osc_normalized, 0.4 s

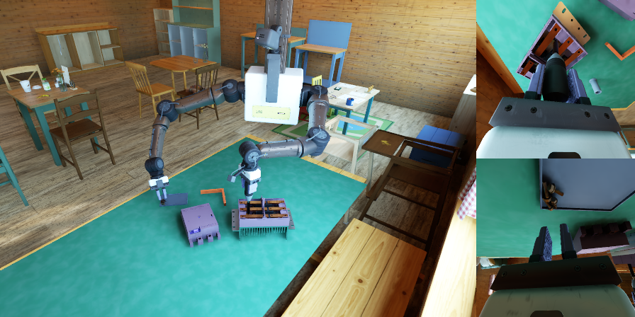R 491 -512 65, 37 28 -88, -60 80 0, 18. L 597 -36 280, -1 1 -100, -73 -68 0, 37. Base. Camera 1560 101 1024, -84 -16 -53, -19 98 0

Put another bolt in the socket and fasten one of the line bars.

[0.003, -0.004, -0.032, 0.000, 0.000, 0.000, 0.62, 0.000, 0.000, 0.000, 0.000, 0.000, 0.000, 0.99, 0.000, 0.000, 0.000]
